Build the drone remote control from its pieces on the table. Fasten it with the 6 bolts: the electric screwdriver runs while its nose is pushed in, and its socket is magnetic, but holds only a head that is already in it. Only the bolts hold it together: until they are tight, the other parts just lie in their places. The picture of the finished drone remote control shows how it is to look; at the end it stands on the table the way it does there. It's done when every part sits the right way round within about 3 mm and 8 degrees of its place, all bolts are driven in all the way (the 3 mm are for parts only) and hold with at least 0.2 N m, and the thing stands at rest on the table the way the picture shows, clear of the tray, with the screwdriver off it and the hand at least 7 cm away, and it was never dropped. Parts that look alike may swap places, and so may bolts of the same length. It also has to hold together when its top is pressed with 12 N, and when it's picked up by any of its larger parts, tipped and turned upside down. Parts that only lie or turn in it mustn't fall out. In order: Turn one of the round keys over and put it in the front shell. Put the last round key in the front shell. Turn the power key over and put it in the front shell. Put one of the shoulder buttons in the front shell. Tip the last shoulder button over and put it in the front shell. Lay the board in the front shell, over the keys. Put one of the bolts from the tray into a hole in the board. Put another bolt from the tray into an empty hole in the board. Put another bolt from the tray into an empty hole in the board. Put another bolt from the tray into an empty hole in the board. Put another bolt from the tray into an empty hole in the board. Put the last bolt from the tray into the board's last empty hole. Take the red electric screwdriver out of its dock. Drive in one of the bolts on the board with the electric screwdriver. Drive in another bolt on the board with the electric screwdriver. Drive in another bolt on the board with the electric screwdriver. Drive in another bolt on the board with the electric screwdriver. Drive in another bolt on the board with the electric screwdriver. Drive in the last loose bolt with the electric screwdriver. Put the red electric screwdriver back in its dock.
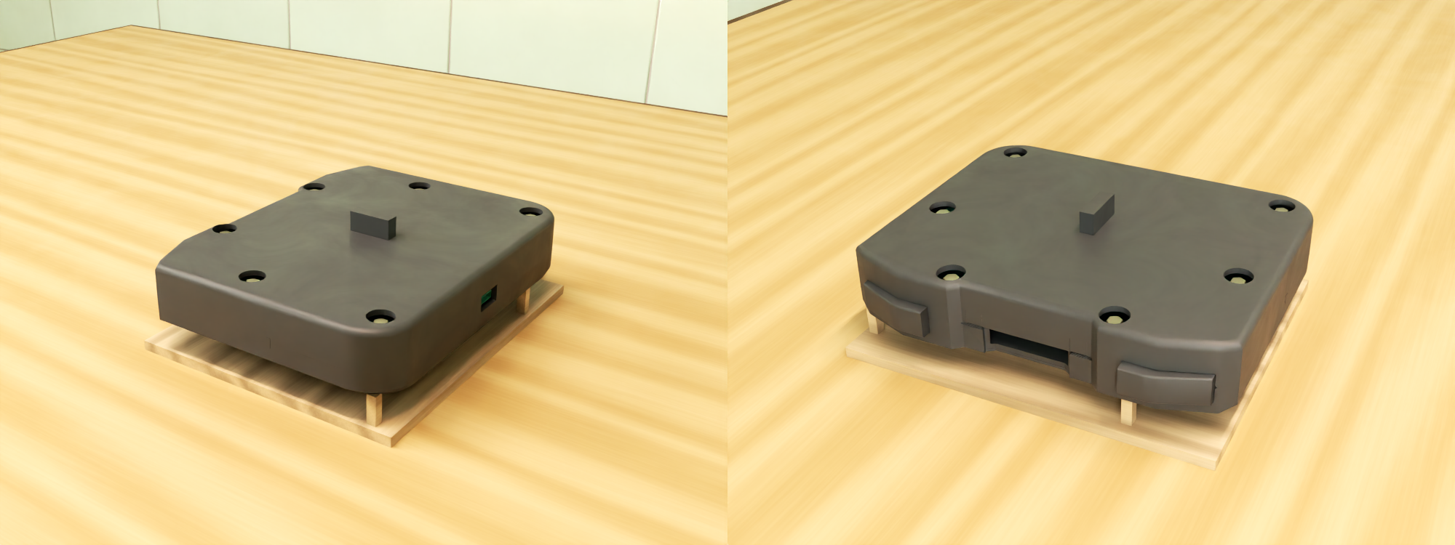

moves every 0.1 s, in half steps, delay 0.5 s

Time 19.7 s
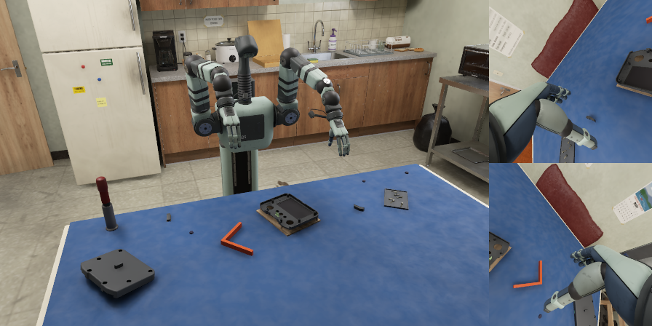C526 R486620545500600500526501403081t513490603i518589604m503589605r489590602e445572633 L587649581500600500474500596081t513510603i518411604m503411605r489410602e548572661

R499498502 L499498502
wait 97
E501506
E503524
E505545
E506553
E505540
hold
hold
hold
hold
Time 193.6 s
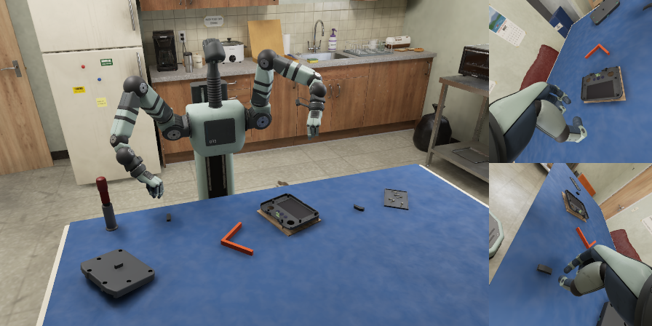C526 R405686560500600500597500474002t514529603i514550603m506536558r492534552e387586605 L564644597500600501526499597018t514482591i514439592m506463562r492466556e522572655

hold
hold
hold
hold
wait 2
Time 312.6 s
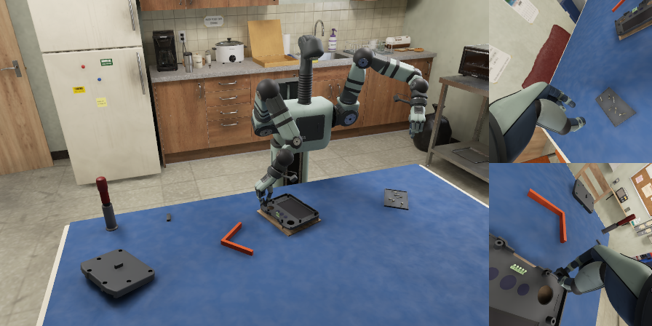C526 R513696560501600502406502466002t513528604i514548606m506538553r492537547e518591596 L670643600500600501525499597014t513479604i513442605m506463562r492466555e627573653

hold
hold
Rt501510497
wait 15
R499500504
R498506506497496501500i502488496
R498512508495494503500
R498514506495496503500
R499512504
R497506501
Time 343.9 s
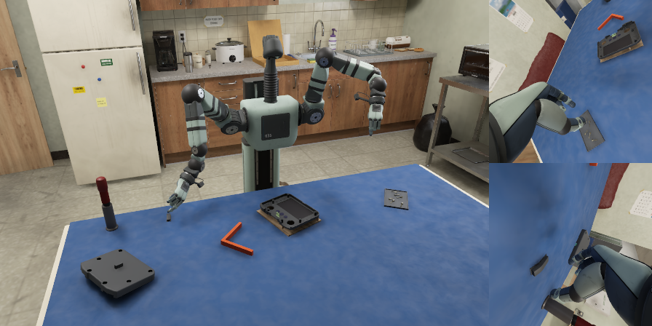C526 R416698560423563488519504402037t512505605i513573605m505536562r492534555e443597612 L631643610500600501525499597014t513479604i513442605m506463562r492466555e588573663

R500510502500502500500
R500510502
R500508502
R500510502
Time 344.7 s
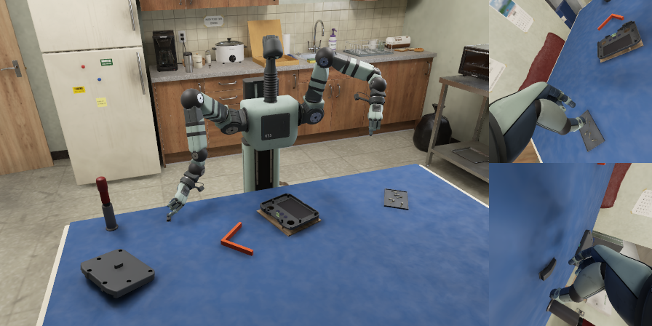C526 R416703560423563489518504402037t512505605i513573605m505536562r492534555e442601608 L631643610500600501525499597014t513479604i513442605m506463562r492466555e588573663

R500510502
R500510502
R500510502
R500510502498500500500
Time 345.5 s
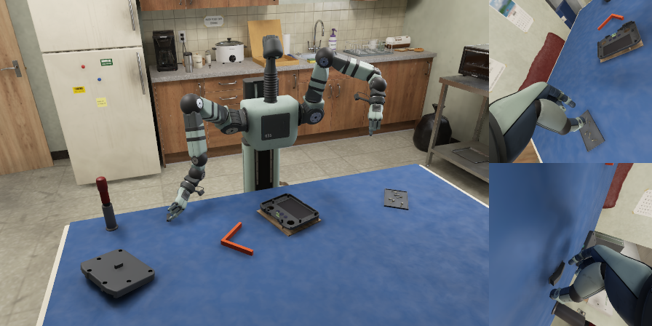C526 R416708560423563489518504402037t512505605i513573605m505536562r492534555e441606605 L631643610500600501525499597014t513479604i513442605m506463562r492466555e588573663

R500496502
Ri501501500
hold
hold
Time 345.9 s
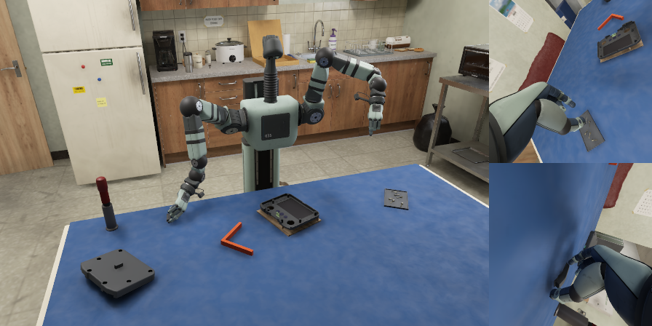C526 R415710560423563488518504402037t512505605i513573605m505536562r492534555e441608604 L631643610500600501525499597014t513479604i513442605m506463562r492466555e588573663

hold
hold
hold
hold
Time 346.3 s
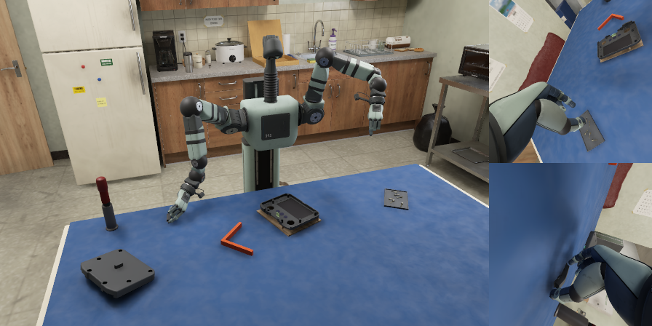C526 R416710559423563488518503402037t512505605i513573605m505536562r492534555e441608604 L631643610500600501525499597014t513479604i513442605m506463562r492466555e588573663

Rt500501500i500498500
Rt500504500i500495500
Ri500495500
Rt500504500i500495500
Rt500503500i500495500
Rt500503500i500495500
Rt500504500i500495500
Rt500504500i500495500
Rt500499500i500499500
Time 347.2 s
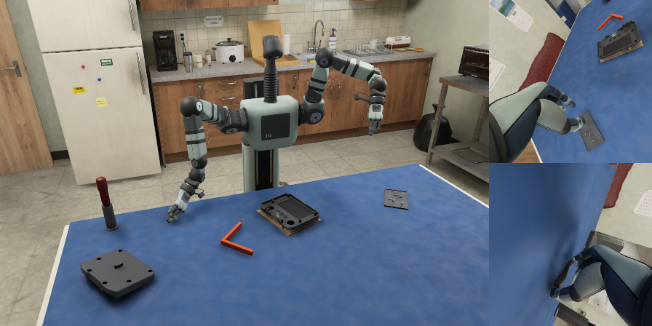C526 R416710559423563488518504402033t513507605i513570605m505536562r492534555e441608604 L631643610500600501525499597014t513479604i513442605m506463562r492466555e588573663

Rt500504499i500496499m500500499
Rt500509499i501492499m500500498r500500498
Rt500511499i501490499m500500497
Rt500511499i501489499m500500497r500500497
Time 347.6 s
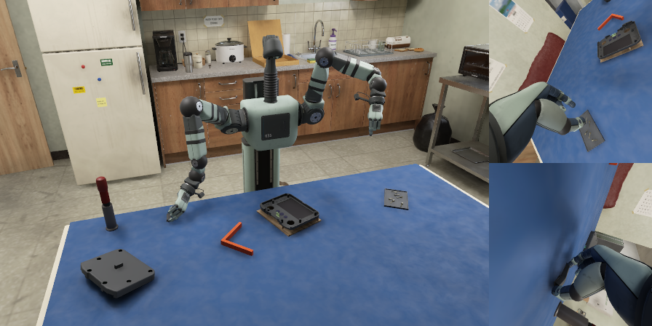C526 R416710559423563488518504402027t513511605i513565605m505536562r492534555e441608604 L631643610500600501525499597014t513479604i513442605m506463562r492466555e588573663

Rt501511499i501489498m500500497
Rm500500497r500500498
Rr500500498
R500492504500500498500m500500497r500500498
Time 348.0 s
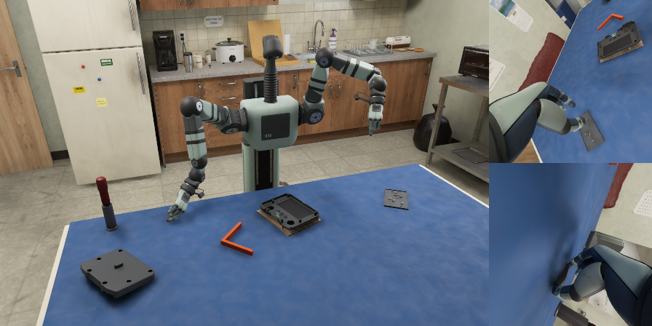C526 R416710559423563488518504402026t513511604i512563605m505536562r492534555e441608604 L631643610500600501525499597014t513479604i513442605m506463562r492466555e588573663

R500484504501500494500r500500498
R498482502502502484500m500500497r500500498
R494486501503502472500r500500498
R494492501503502466500m500501498r500501498
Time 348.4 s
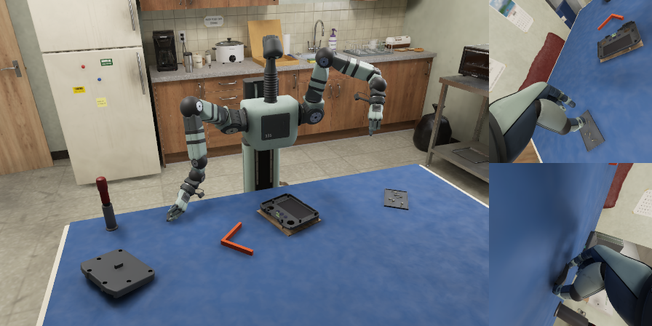C526 R416710559423563488518504402025t512512604i512562605m505536557r492534552e441608604 L631643610500600501525499597014t513479604i513442605m506463562r492466555e588573663

R496494502506502462500
R496496502506502462500
R496496500504502462500r500501499e481494526
R496496500504502462500e497494510
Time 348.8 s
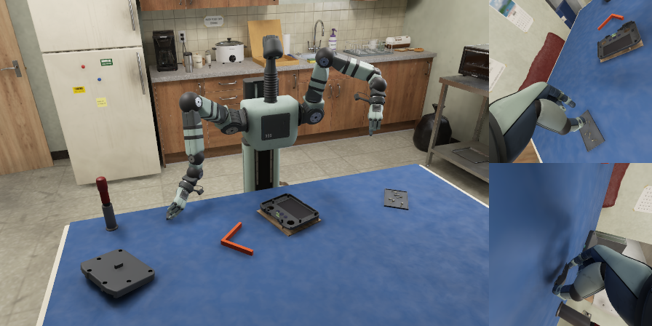C526 R415708560429569490517503402025t512512604i512562605m505536554r492534549e440604607 L631643610500600501525499597014t513479604i513442605m506463562r492466555e588573663

R494496501504502464500e504496498
R494496501504504462500e503502494
R494496501504504462500e492510499
R494496501506502462500e486516501
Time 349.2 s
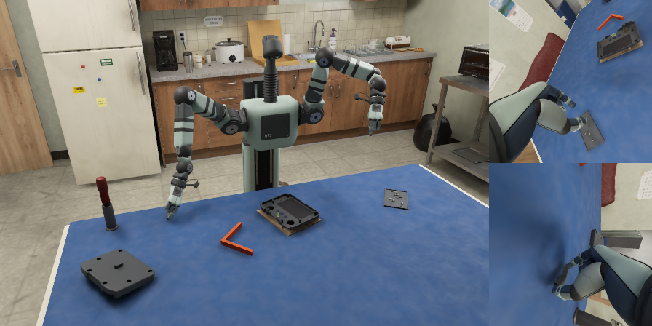C526 R415707560451587494516502401025t512512604i512562605m505537553r492535548e434600617 L631643610500600501525499597014t513479604i513442605m506463562r492466555e588573663

R494498503506502464500
R494498503504502464500
R494498501504502462500e462532514
R494500501504504462500e470538503
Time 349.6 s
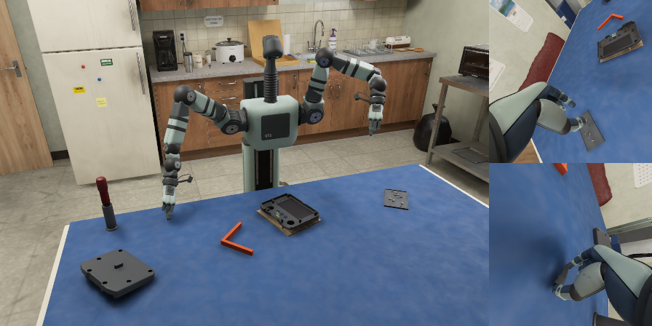C526 R414707559477597498515501401025t512512604i512562605m505537553r492536547e433599618 L631643610500600501525499597014t513479604i513442605m506463562r492466555e588573663

R494500501504504464500
R496500500504502464500e465548511
R496498502504502462500
R494500503504502462500
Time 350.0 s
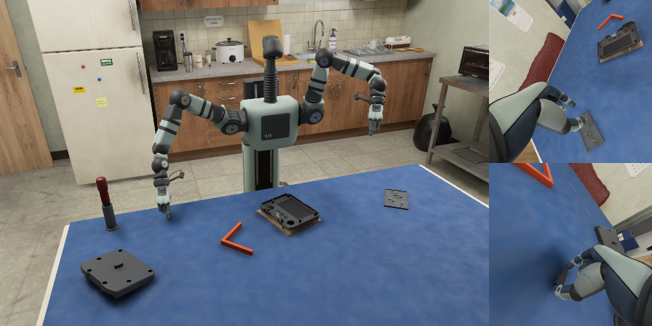C526 R414707560505600501513501401025t512512604i512562605m505537553r492536547e428604620 L631643610500600501525499597014t513479604i513442605m506463562r492466555e588573663

R496500502504504462500e464564518
R496500500504504462500
R496502502504502464500
R496502502506502464500
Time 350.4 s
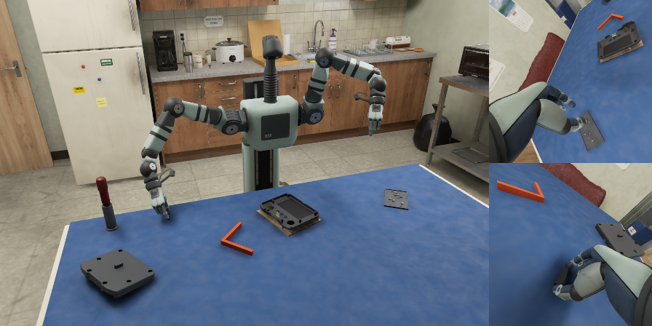C526 R413707560533594505511501401025t512512604i512562605m505537553r492536547e421613622 L631643610500600501525499597014t513479604i513442605m506463562r492466555e588573663

R496502502506502464500
R498504502503502470500
R500506502502502480500
R502502502501502490500
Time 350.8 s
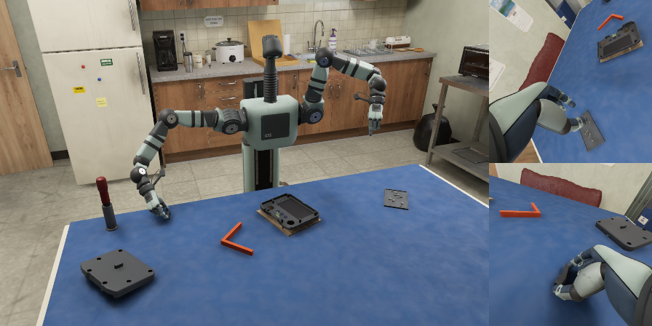C526 R413707560559581507510501400025t512512604i512562605m505537553r492536547e412627626 L631643610500600501525499597014t513479604i513442605m506463562r492466555e588573663

hold
hold
R502498502
hold
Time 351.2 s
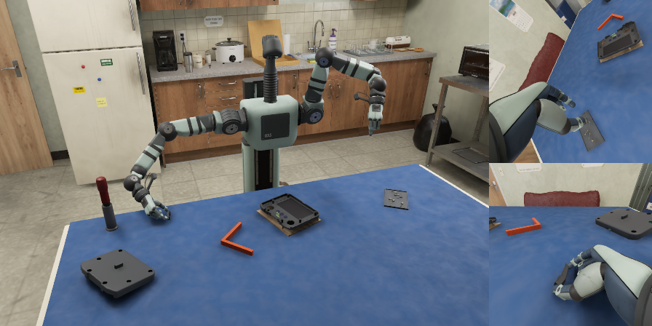C526 R412708560576564508509502400025t512512604i512562605m505537553r492536547e408644633 L630643610500600501525499597014t513479604i513442605m506463562r492466555e588573663

hold
hold
hold
hold
R502502502
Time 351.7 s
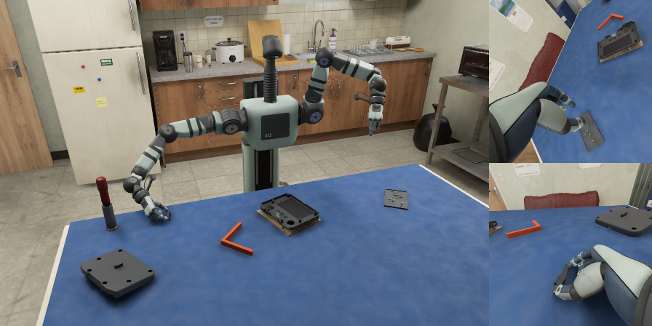C526 R412708560578562508508503400025t512512604i512562605m505537553r492536547e407647634 L631643610500600501525499597014t513479604i513442605m506463562r492466555e588573663

R502506502
R504508504498500498500
R502496504500500500500t499511498
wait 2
Rt501511499
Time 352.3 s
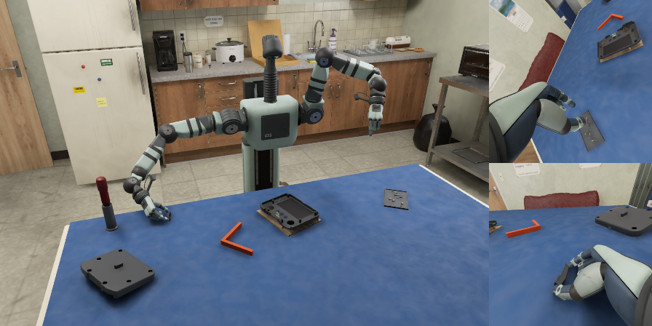C526 R413709559578562508508503400025t513512604i512562605m505537553r492536547e407647634 L631643610500600501525499597014t513479604i513442605m506463562r492466555e588573663

hold
hold
hold
hold
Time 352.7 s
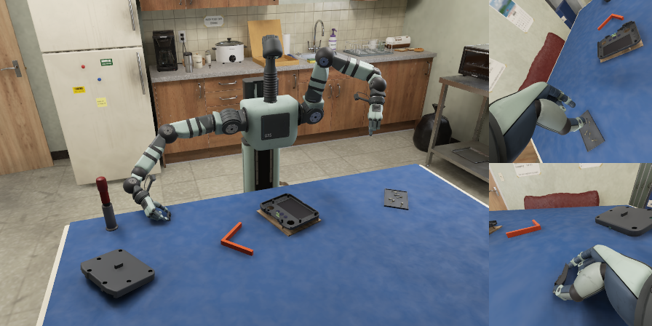C526 R413709559578562508508503400025t512512604i512562605m505537553r492536547e407647634 L630643610500600501525499597014t513479604i513442605m506463562r492466555e588573663

hold
Rt501508499i501493499
Rt500503500i500497500
Rt500499500i500501500
hold
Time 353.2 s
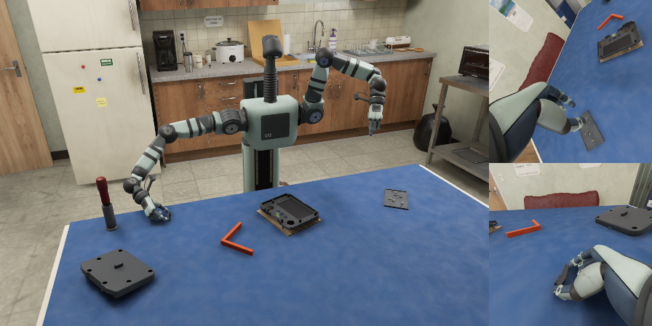C526 R413709559578562508508503400025t512512604i512562605m505537553r492536547e407647634 L631643610500600501525499597014t513479604i513442605m506463562r492466555e588573663

Rt500499500i500501500
Rt500499500
Rt500497500i500503500
Rt500494500i500508500m500499503r500499502
Rt500491500i500511500m500500505r500498505
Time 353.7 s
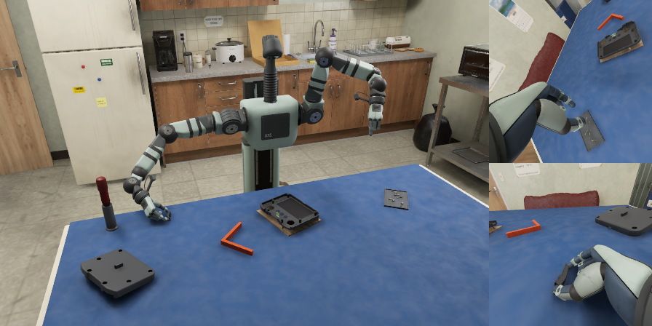C526 R412709559578562508508503400027t512511604i512564605m505537553r492536547e407647634 L631643610500600501525499597014t513479604i513442605m506463562r492466555e588573663

Rt500494500m500500505r500498506
Rm500500505r500499505
Rt501500500m500500505r500500504
R502496504
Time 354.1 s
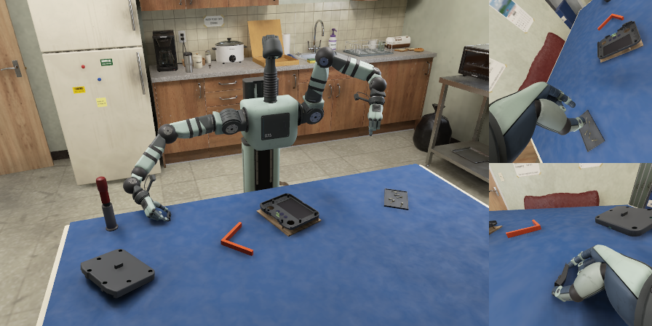C526 R413709559578562508508503400030t512509604i512565605m505537553r492536547e407647634 L631643610500600501525499597014t513479604i513442605m506463562r492466555e588573663

R502482504
R502468502
R502456502
R502450504
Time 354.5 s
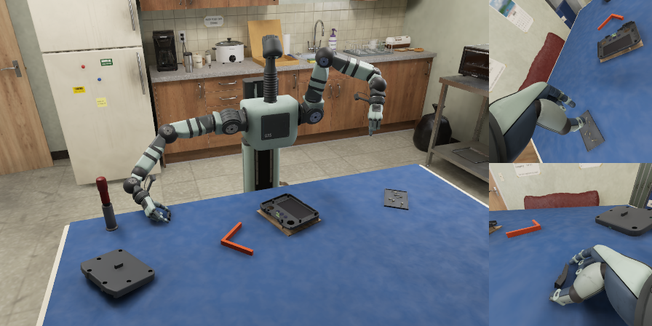C526 R413709559578562508508503400041t512502604i512575605m505537559r492534553e407647634 L631643610500600501525499597014t513479604i513442605m506463562r492466555e588573663

R501454506
R502466504
R502482502
hold
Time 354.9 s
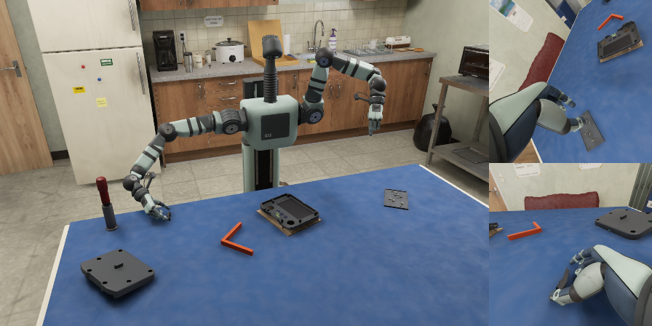C526 R413705559578562508508503400041t513503605i512575605m505537562r492534555e407645633 L630643610500600501525499597014t513479604i513442605m506463562r492466555e588573663

hold
hold
hold
hold
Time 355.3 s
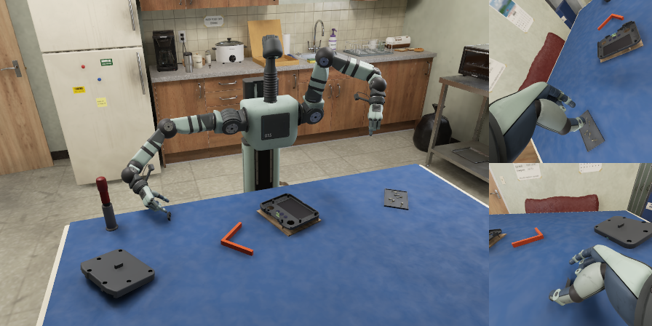C526 R412696560578562508508503400041t513503605i512575605m505537562r492534555e408640632 L631643610500600501525499597014t513479604i513442605m506463562r492466555e588573663

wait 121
R500490504
R500474504e503498492
R500456502 Le500500498
R500436502
R502416502
R504404504
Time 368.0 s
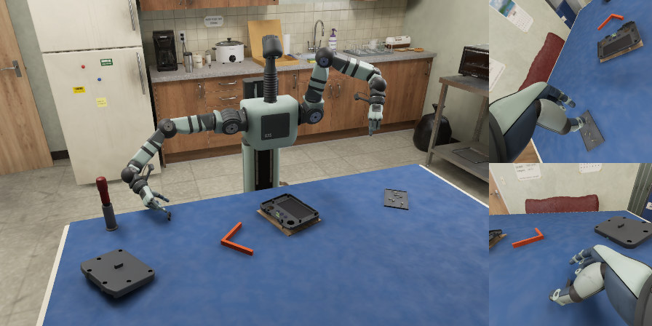C526 R412696560578562508508503400041t513503605i512575605m505537562r492534555e408640632 L631643610500600501525499597014t513479604i513442605m506463562r492466555e588573663

R504398504e506466501
R502396502
R502402502
R502414502
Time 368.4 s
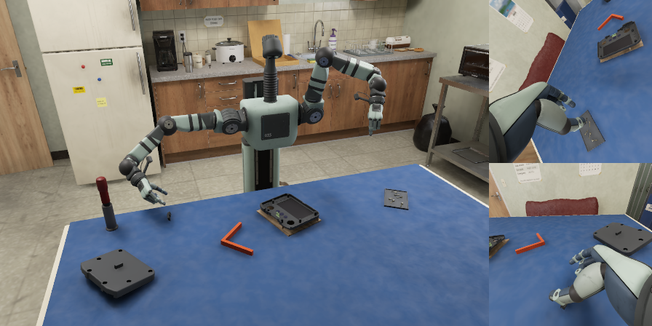C526 R412686560578562508508503400041t513503605i512575605m505537562r492534555e409636630 L630643610500600501525499597014t513479604i513442605m506463562r492466555e588573663

R502432502
R502454502
R504472500
hold
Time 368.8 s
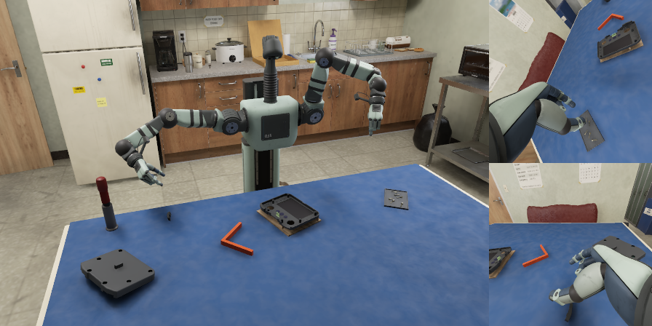C526 R412663560578562508508503400041t513503605i512575605m505537562r492534555e410628631 L631643610500600501525499597014t513479604i513442605m506463562r492466555e588574663

hold
R502498504
hold
hold
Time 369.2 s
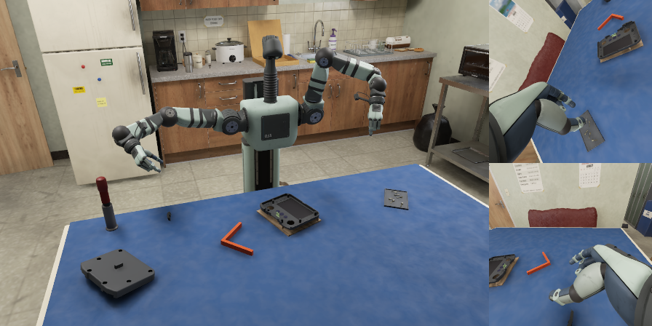C526 R412651560578562508508503400041t513503605i512575605m505537562r492534555e410626631 L630643610500600501525499597014t513479604i513442605m506463562r492466555e588574663

hold
hold
hold
hold
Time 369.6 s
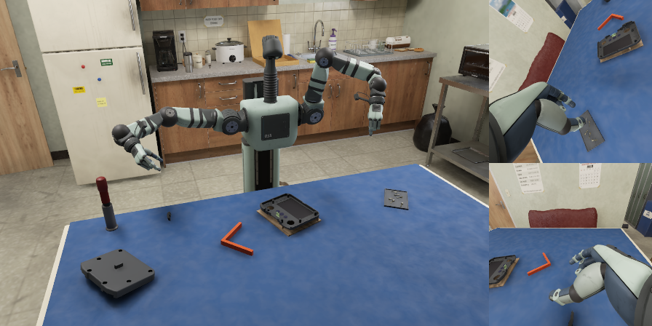C526 R412650560578562508508503400041t513503605i512575605m505537562r492534555e410626631 L631643610500600501525499597014t513479604i513442605m506463562r492466555e588574663

B500494500
B500484500
B500472500
B500461500
B500453500
B500448500
B501445499
B501445499
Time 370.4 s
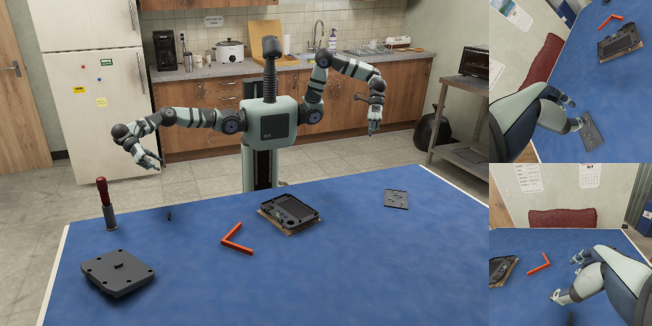C526 R411649559578562508508503400041t513503605i512575605m505537562r492534555e407627631 L629644609499600501525500597014t513479604i513442605m506463562r492466555e585574662

B500450500
B500455500
B500464500
R508494505498500500500 B500474500
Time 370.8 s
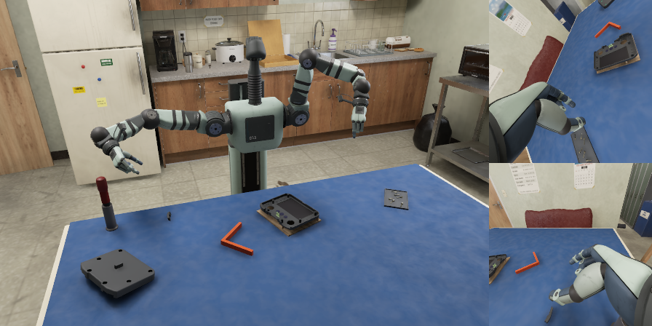C526 R390650554578562508508503400041t513503605i512575605m505537562r492534555e388627626 L608643604500600501525499597014t513479604i513442605m506463562r492466555e566574657

B500487500
hold
R510494505
hold
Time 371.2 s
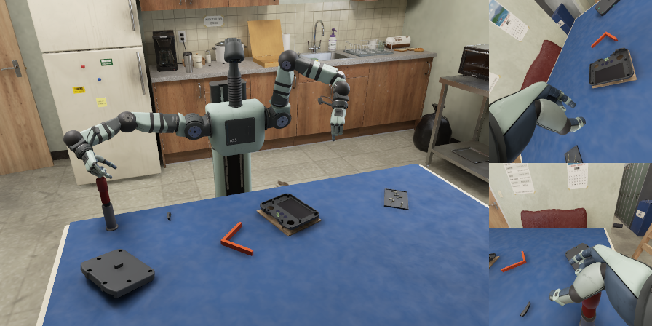C526 R368650548578561508508503400041t513503605i512575605m505537562r492534555e367626620 L586643598500600501526499597014t513479604i513442605m506463562r492466555e544574651

hold
hold
hold
hold
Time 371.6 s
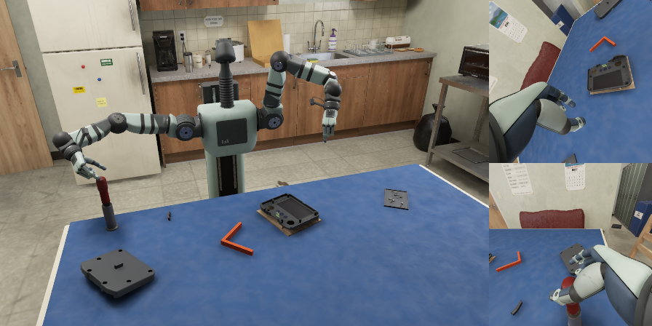C526 R361650546579561507508502400041t513503605i512575605m505537562r492534555e360626618 L579643596500600501526499597014t513479604i513442605m506463562r492466555e538574649

hold
hold
hold
hold
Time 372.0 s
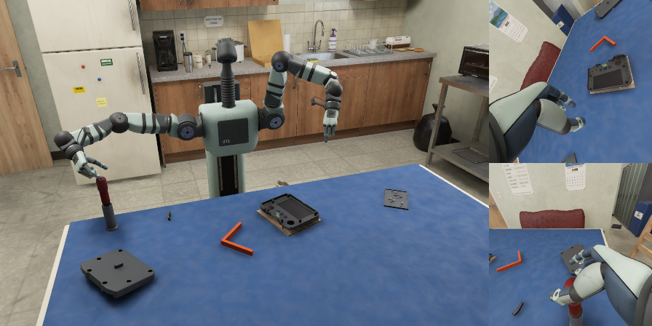C526 R361650546579561507508502400041t513503605i512575605m505537562r492534555e360627618 L580643596500600501525499597014t513479604i513442605m506463562r492466555e537574649

hold
hold
hold
hold
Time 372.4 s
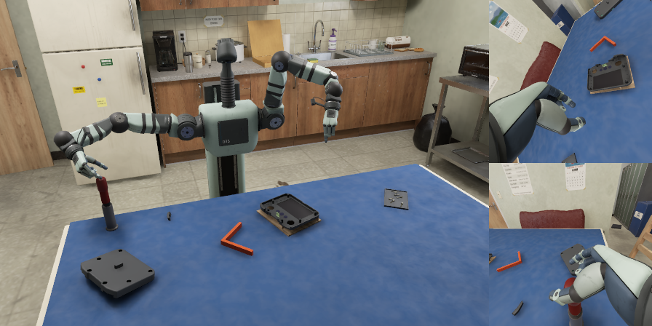C526 R362650546579561507508502400041t513503605i512575605m505537562r492534555e360627618 L580643596500600501526499597014t513479604i513442605m506463562r492466555e537574649

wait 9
R504492502t500502500i501498500
R508480505500496502500t500506500i501495500
R512466505497490506500t500509500i500491500
R521462506495482512500t500511500i500490500
R529466507492476515500t500510500i500489500
R533476507490472517500t500509500
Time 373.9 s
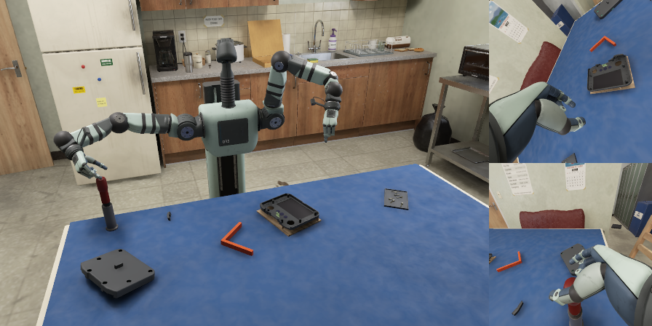C526 R362650546579561507508502400041t513503605i512575605m505537562r492534555e360627618 L580643596500600501526499597014t513479604i513442605m506463562r492466555e537574649

R535488508490470519500t500507500i500495500
R535496510488470519500t500502500i500496500
R537500510486470517500t500499500i500499500
R535504510486470515500t500504499i500494499
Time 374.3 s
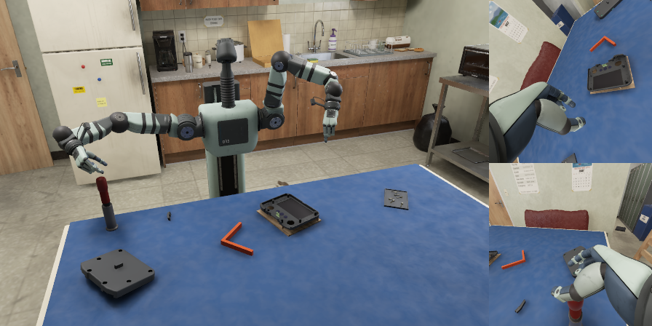C526 R364644547575565512515501401029t513511605i513568605m505537562r492534555e360625617 L580643596500600501526499597014t513479604i513442605m506463562r492466555e537574649

R535508510484470515500t501509498i501490498m500500497r500500498
R537512512484470515500t500512497i501488497
R537514512485470513500t499499501i499503501m500499500r499500500
R539516512483470510500m500500502r500500502
